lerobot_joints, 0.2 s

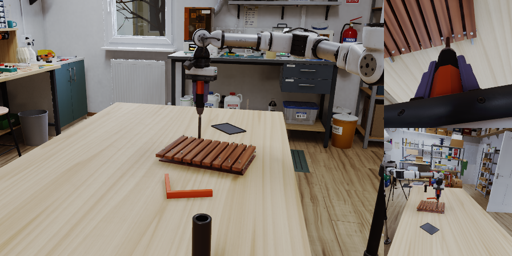R joints 67 94 -89 77 -86 92 -66, 773 -287 202, 0 1 -100, 97 -23 0, 31. Torso joints 660. Base. Camera 604 1042 494, 14 -95 -29, -99 -15 1
{"j1.pos": 67.2, "j2.pos": 94.5, "j3.pos": -88.8, "j4.pos": 77.1, "j5.pos": -85.8, "j6.pos": 92.1, "j7.pos": -66.3, "grip.pos": 28, "t1.pos": 660.2, "forward.pos": 0.0, "left.pos": 0.0, "turn_left.pos": 0.0}

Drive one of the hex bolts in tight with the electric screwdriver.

{"j1.pos": 67.0, "j2.pos": 94.3, "j3.pos": -89.1, "j4.pos": 76.9, "j5.pos": -85.8, "j6.pos": 92.1, "j7.pos": -66.4, "grip.pos": 0, "t1.pos": 660.0, "forward.pos": 0.0, "left.pos": 0.0, "turn_left.pos": 0.0}
